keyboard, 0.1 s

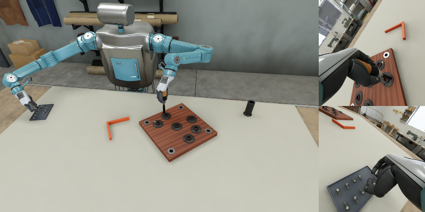R -774 750 919, 29 95 10, 48 -6 -88, 8, tips 17 30 106, 18 64 108, 6 43 74. L 2 655 861, 6 100 -4, 51 0 86, 20, tips 15 -23 125, 24 -59 126, 6 -57 126. Base. Camera 1550, -2 63 78, 100 3 0

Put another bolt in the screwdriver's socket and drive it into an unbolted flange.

L> f2 x15
